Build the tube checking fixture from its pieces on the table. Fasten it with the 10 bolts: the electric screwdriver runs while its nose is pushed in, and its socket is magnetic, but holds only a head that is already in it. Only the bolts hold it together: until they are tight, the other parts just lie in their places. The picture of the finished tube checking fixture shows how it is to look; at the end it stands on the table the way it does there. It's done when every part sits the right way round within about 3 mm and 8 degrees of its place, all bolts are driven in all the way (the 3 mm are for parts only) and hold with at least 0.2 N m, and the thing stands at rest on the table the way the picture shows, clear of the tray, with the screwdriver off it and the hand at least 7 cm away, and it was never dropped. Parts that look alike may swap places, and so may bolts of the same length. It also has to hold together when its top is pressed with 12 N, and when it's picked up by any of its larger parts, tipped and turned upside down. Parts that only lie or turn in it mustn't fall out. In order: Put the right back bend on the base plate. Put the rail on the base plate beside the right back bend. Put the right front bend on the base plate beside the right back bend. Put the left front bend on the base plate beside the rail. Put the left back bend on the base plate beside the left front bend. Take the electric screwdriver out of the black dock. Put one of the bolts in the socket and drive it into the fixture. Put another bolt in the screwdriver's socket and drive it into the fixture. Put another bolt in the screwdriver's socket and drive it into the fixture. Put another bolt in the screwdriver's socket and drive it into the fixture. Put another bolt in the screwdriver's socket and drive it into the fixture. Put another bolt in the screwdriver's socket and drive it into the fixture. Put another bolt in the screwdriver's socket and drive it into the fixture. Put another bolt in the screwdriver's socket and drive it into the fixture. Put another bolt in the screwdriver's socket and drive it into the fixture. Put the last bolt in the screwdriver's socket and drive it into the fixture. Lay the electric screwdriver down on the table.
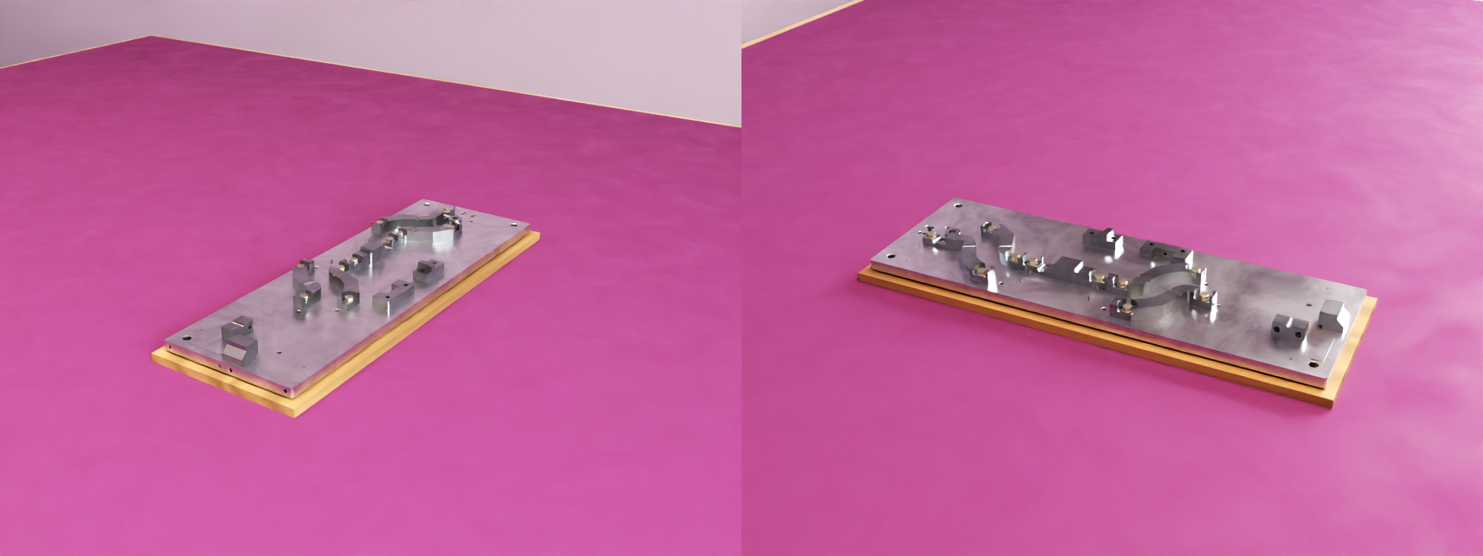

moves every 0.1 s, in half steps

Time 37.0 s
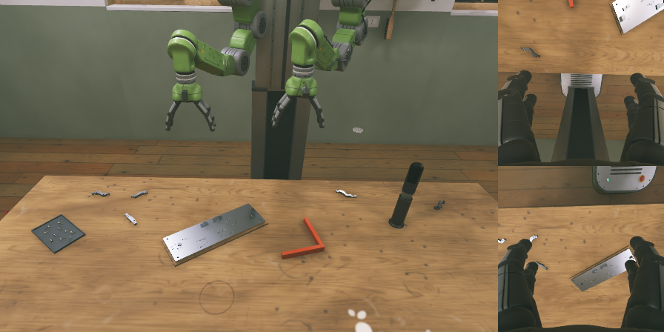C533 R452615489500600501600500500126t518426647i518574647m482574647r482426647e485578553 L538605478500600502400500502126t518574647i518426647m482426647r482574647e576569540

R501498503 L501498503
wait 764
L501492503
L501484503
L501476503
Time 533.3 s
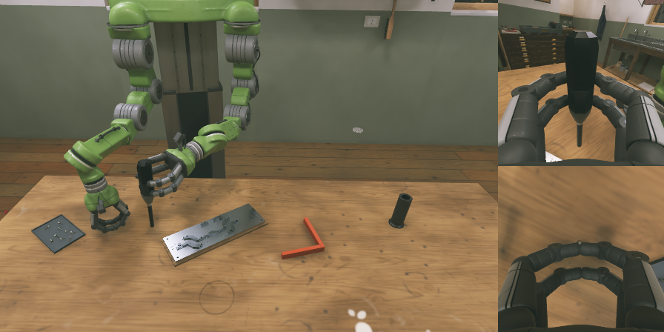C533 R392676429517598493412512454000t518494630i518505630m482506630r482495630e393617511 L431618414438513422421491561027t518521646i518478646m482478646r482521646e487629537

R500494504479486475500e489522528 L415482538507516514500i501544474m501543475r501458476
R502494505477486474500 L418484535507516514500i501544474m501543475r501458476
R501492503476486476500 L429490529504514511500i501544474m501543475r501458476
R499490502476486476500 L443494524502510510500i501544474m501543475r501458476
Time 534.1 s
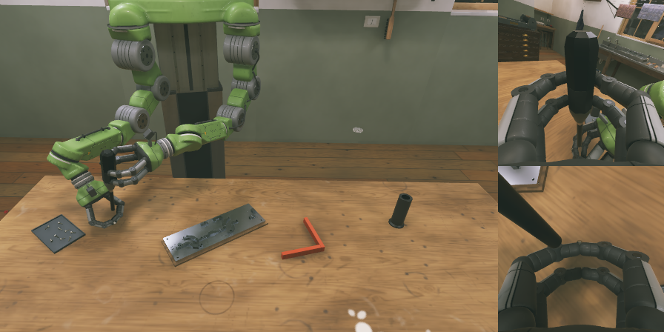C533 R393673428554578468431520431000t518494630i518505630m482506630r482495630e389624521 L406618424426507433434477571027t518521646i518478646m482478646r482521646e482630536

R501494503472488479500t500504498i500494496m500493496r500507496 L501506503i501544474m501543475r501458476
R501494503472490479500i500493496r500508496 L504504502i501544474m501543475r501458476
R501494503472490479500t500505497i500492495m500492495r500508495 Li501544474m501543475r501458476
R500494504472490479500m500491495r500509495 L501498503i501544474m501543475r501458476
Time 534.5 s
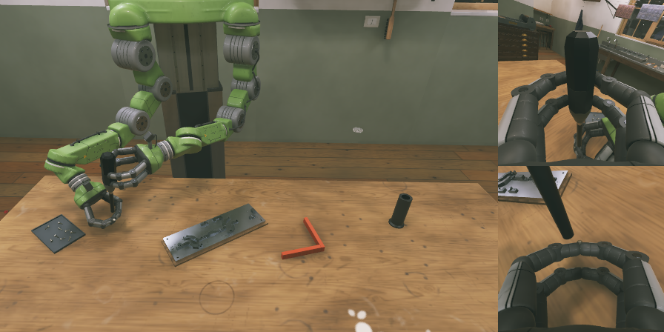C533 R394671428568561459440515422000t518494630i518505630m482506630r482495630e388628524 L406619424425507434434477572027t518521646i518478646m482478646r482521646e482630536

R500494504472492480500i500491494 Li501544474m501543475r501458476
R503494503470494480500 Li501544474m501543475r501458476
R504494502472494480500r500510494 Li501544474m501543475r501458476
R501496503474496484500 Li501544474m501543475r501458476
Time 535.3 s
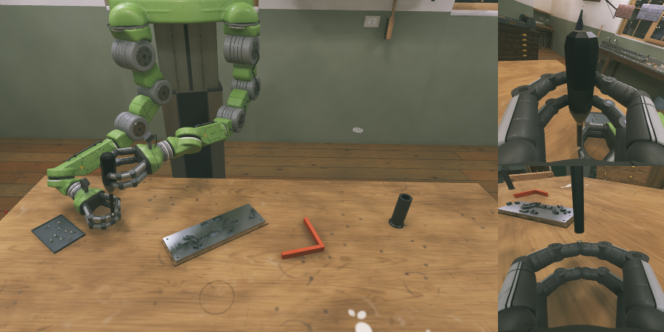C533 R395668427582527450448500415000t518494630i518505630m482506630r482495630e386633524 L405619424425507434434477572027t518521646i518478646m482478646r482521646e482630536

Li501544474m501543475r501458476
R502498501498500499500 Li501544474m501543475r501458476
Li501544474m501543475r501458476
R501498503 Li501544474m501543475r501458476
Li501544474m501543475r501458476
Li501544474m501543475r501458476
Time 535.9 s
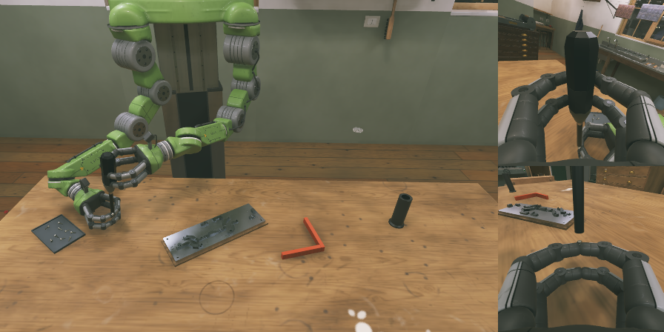C533 R395668427583525449448499415000t518494630i518505630m482506630r482495630e386633524 L406619424425507434434477572027t518521646i518478646m482478646r482521646e482630536

Li501544474m501543475r501458476
Li501544474m501543475r501458476
Li501544474m501543475r501458476
Li501544474m501543475r501458476
Li501544474m501543475r501458476
Li501544474m501543475r501458476
Li501544474m501543475r501458476
Li501544474m501543475r501458476
Li501544474m501543475r501458476
Li501544474m501543475r501458476
Li501544474m501543475r501458476
Li501544474m501543475r501458476
Li501544474m501543475r501458476
Li501544474m501543475r501458476
Li501544474m501543475r501458476
Li501544474m501543475r501458476
Li501544474m501543475r501458476
Li501544474m501543475r501458476
Li501544474m501543475r501458476
Li501544474m501543475r501458476
Li501544474m501543475r501458476
Li501544474m501543475r501458476
Li501544474m501543475r501458476
Li501544474m501543475r501458476
Li501544474m501543475r501458476
Li501544474m501543475r501458476
Li501544474m501543475r501458476
Li501544474m501543475r501458476
Li501544474m501543475r501458476
Li501544474m501543475r501458476
Li501544474m501543475r501458476
Li501544474m501543475r501458476
Li501544474m501543475r501458476
Li501544474r501458476
Li501544474r501458476
Lr501458476
Lr501458476
Lr501458476
Lr501458476
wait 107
Lr500458475
hold
hold
hold
hold
hold
hold
hold
hold
hold
hold
hold
hold
hold
hold
hold
hold
hold
hold
hold
hold
hold
hold
hold
hold
hold
hold
hold
hold
hold
hold
hold
hold
hold
hold
hold
hold
hold
hold
hold
hold
hold
hold
hold
hold
hold
hold
hold
hold
hold
hold
hold
hold
hold
hold
hold
hold
hold
hold
hold
hold
hold
hold
hold
hold
hold
hold
hold
hold
hold
hold
hold
hold
hold
hold
hold
hold
hold
hold
hold
hold
hold
hold
Rt500506496m500490494
R504496502t500510494i500485490m500485490r500515490
R504492502t500512491i500481486m500481486r500519486
R504488502
R504486502t500511492i500482487m500483488r500517488
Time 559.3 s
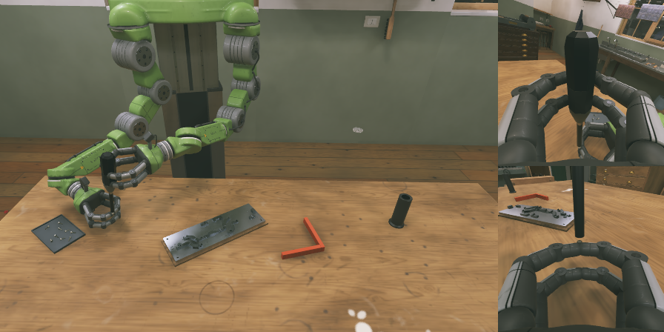C533 R395667427582525449448499415000t518495630i518504630m482506630r482495630e386633524 L406619424425507434434477572027t518521646i518478646m482478646r482521646e482630536

R504488502t500508494i500487491m500486491r500514491
R503488499t500506496i500490494m500490494r500510494
R503488499t500503498i500494497m500494497r500506497
R502488501i500496498m500495498r500505498
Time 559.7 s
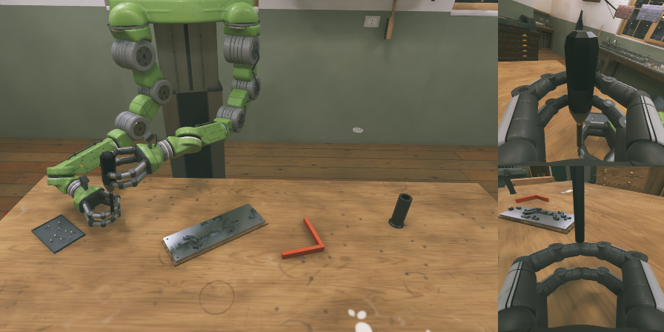C533 R395665427583525449448499415000t518494630i518504630m482506630r482495630e386632524 L406619424425507434434477572027t518521646i518478646m482478646r482521646e482630536

R504486502
R504484500t500503498i500495497r500506497
hold
hold
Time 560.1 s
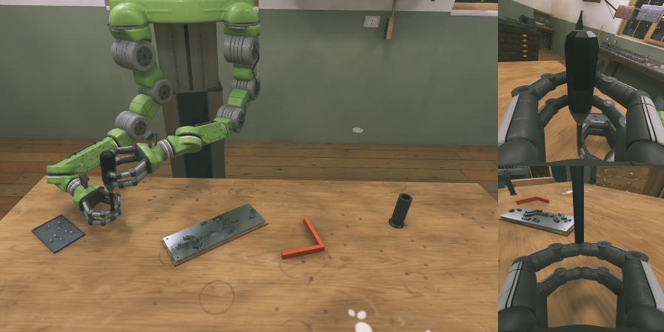C533 R396663427583525449448499415000t518494631i518504631m482506631r482495631e387632524 L406618424426507434434477572027t518521646i518478646m482478645r482521646e482630536

hold
hold
R501498503
R499502502
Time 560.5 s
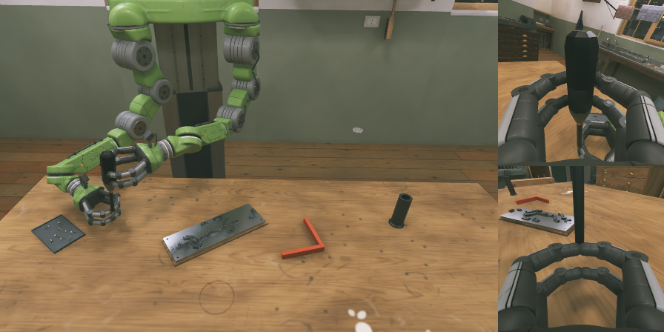C533 R396664427583525449448499415000t518494631i518504630m482506631r482495631e387632524 L406618424426506434434477572027t518521646i518478646m482478646r482521646e482630536

R499504502
R501504503
R501500503
hold
Ri500496498
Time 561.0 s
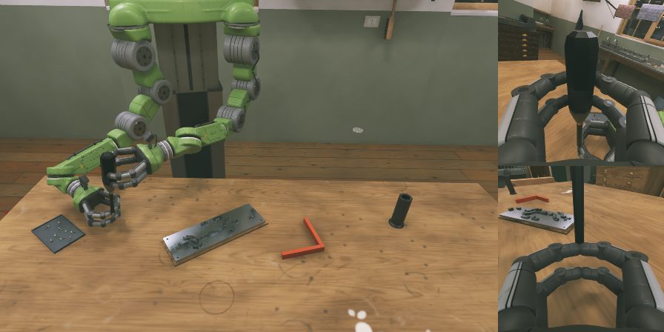C533 R395665427583525449448499415000t518494631i518504630m482506631r482495631e386632524 L406619424425507434434477572027t518521646i518478646m482478646r482521646e482630536

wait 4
Rr500505497
Rt500502499i500498499m500497499r500503499
Rt500499500i500501500m500501500r500500501
Rr500499500
Rt500498500i500502500m500502500r500498500
Rt500497500i500503500m500502499r500497499
Rt500495500i500505500m500504499r500496499
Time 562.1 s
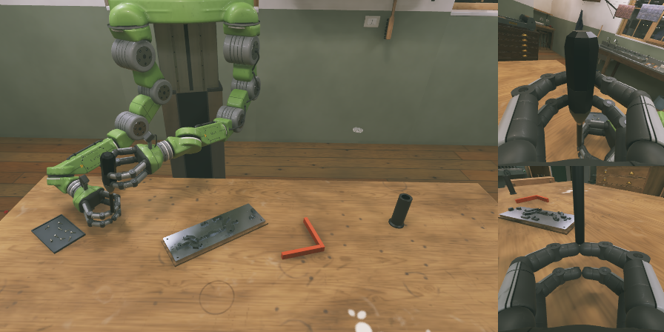C533 R395665427583525449448499415000t518491631i518506630m482509631r482492631e386632524 L406619424425507434434477572027t518521646i518478646m482478646r482521646e482630536

Rt500497500i500506500
Rt500498500
Ri500504500
Ri500502500r500498500
Ri500500501
Ri500499500r500499500
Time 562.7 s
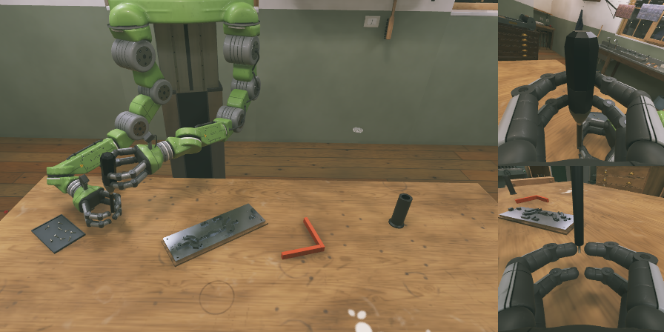C533 R395665427583525449448499415008t518488631i518512631m482512630r482488631e386632524 L405619424425507434434477572027t518521646i518478646m482478646r482521646e482630536

R501500503i500499500
R501502503
R499506502
R498512504
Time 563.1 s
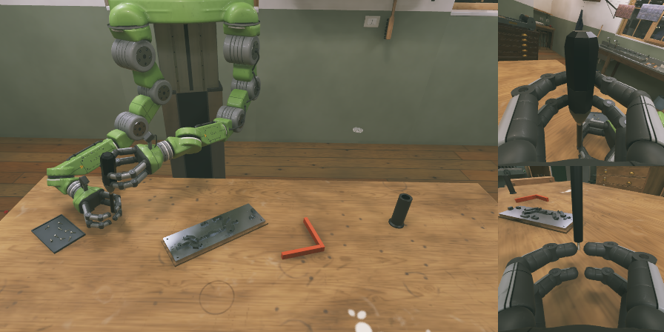C533 R395666427583525449448499415007t518488631i518511631m482512630r482488631e386633524 L406619424425507434434477572027t518521646i518478646m482478646r482521646e482630536

R498516505
R498520505
R498514505
hold
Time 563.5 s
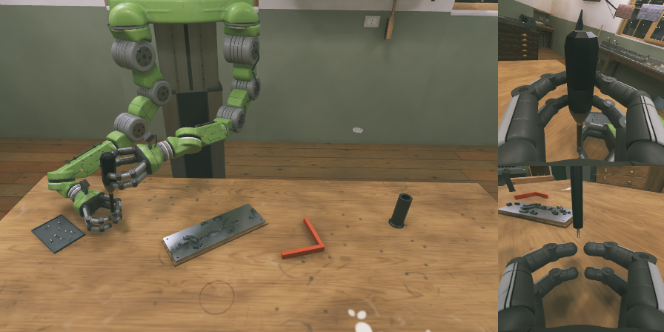C533 R394670427583525449448499415007t518488631i518511631m482512630r482488631e386633523 L405619424425507434434477572027t518521646i518478646m482478646r482521646e482630536

hold
hold
hold
hold
hold
hold
hold
hold
hold
hold
hold
hold
hold
hold
hold
Lr500458476
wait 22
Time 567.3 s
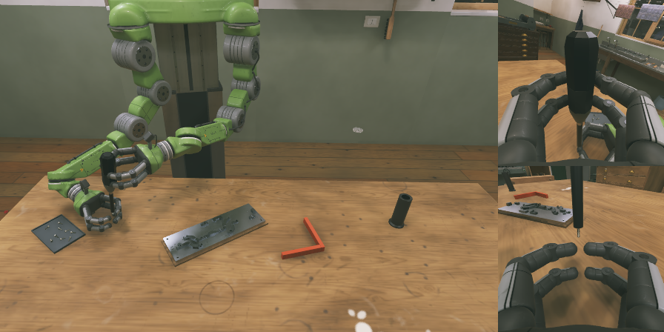C533 R394670427583525449448499415007t518488631i518511631m482512630r482488631e386633523 L406619424425507434434477572027t518521646i518478646m482478646r482521646e482630536

hold
hold
hold
hold
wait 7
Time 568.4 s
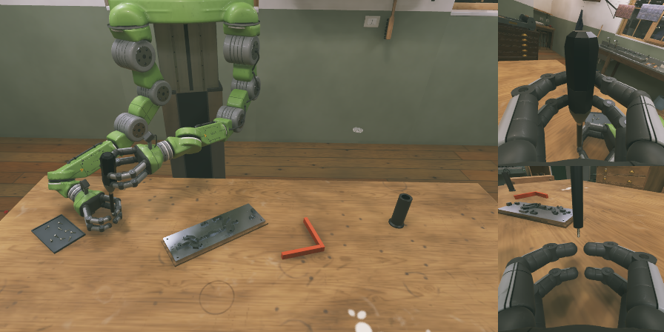C533 R394670427583525449448499415007t518488631i518511631m482512630r482488631e386633523 L406619424425507434434477572027t518521646i518478646m482478646r482521646e482630536

hold
hold
hold
hold
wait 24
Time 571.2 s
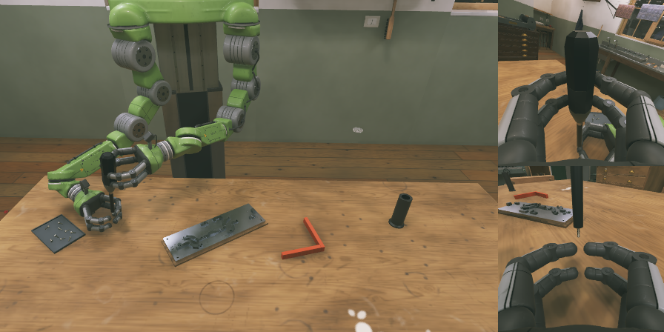C533 R394670427583525449448499415007t518488631i518511631m482512630r482488631e386633523 L406619424425507434434477572027t518521646i518478646m482478646r482521646e482630536

hold
hold
hold
hold
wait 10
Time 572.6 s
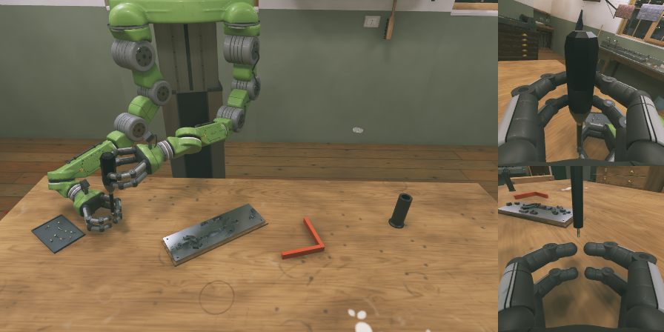C533 R394670427583525449448499415007t518488631i518511631m482512630r482488631e386633523 L406619424425507434434477572027t518521646i518478646m482478646r482521646e482630536

hold
hold
hold
hold
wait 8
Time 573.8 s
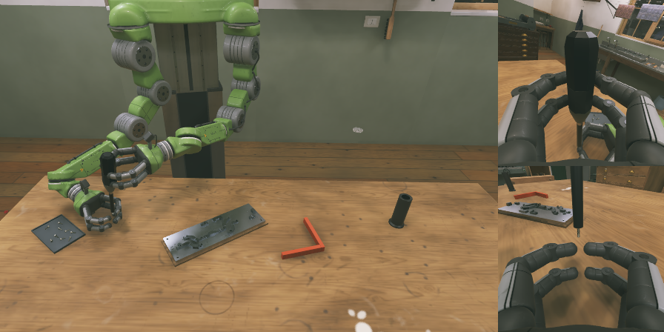C533 R394670427583525449448499415007t518488631i518511631m482512630r482488631e386633523 L406619424425507434434477572027t518521646i518478646m482478646r482521646e482630536

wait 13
Lr499458476
Lr499458476
Lm499543475r499458476
R502496501 L504496502i499544474m499543475r499458476
R502488501 L506492501500498500500i499544474m499543475r499458476
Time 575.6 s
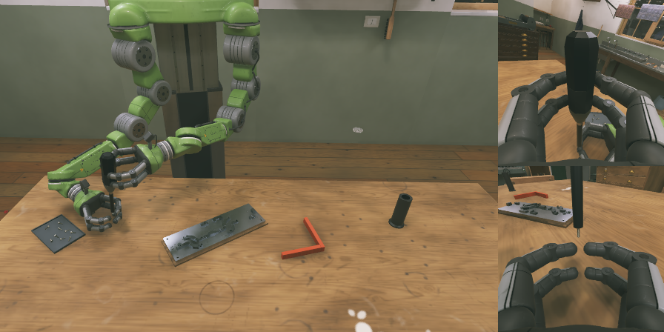C533 R394670427583525449448499415007t518488631i518511631m482512630r482488631e386633523 L406619424425507434434477572027t518521646i518478646m482478646r482521646e482630536

R499480502504500502500 L516492499499498497500i499544474m499543475r499458476
R493478501510504502500 L532494493498496495500i499544474m499543475r499458476
R486476498521506503500i500501500 L551496484497492492500i499544474m499543475r499458476
R478476495535512505500 L571502475494488489500i499544474m499543475r499458476
